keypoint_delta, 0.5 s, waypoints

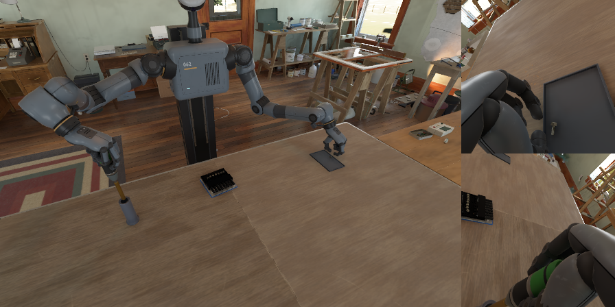R -379 436 537, 0 100 0, 99 0 -11, 27, tips 17 16 124, 25 60 125, 6 59 125, -14 43 56. L 507 696 915, 0 100 -1, -71 0 70, 5, tips 17 -31 108, 25 -61 109, 6 -44 75, -13 -40 66. Base. Camera 722, -1 60 80, 100 2 0

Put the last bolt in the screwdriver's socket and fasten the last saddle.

R547466523514501498485501507t503531493i499484494m500486494r500500500 L500500500504501497497501504t500500500i500500499m500500500r500501501 B500500500
